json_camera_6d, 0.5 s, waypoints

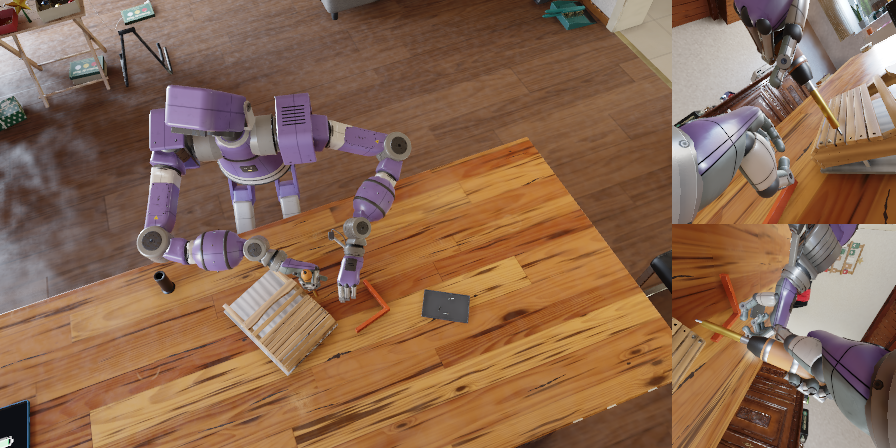R -58 212 1541, 37 93 -7, 92 -36 12, 0, tips 66 96 79, 21 31 75, 5 28 62, -11 27 53. L 28 231 1667, -1 86 52, 19 -51 84, 2, tips 17 -34 106, 18 -60 108, 6 -43 74, -10 -40 66. Base. Camera 2397, -7 -53 -84
{"right": {"position": [-0.058, 0.212, 1.541], "rotation": [-0.089, 0.113, 0.990, 0.924, -0.363, 0.125], "gripper": 0.000, "thumb": [0.066, 0.096, 0.079], "index": [0.021, 0.031, 0.075], "middle": [0.005, 0.028, 0.062], "ring": [-0.011, 0.027, 0.053]}, "left": {"position": [0.028, 0.231, 1.667], "rotation": [-0.982, -0.109, 0.157, 0.191, -0.505, 0.842], "gripper": 0.002, "thumb": [0.017, -0.034, 0.106], "index": [0.018, -0.060, 0.108], "middle": [0.006, -0.043, 0.074], "ring": [-0.010, -0.040, 0.066]}, "base": [0.000, 0.000, 0.000]}

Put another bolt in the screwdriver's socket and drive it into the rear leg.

{"right": {"position": [-0.045, 0.211, 1.540], "rotation": [-0.155, 0.258, 0.954, 0.859, -0.442, 0.259], "gripper": 0.000, "thumb": [0.064, 0.095, 0.080], "index": [0.021, 0.031, 0.069], "middle": [0.006, 0.030, 0.059], "ring": [-0.011, 0.030, 0.050]}, "left": {"position": [0.028, 0.231, 1.667], "rotation": [-0.982, -0.109, 0.157, 0.191, -0.505, 0.842], "gripper": 0.003, "thumb": [0.017, -0.034, 0.106], "index": [0.018, -0.059, 0.108], "middle": [0.006, -0.043, 0.074], "ring": [-0.010, -0.040, 0.066]}, "base": [0.000, 0.000, 0.000]}
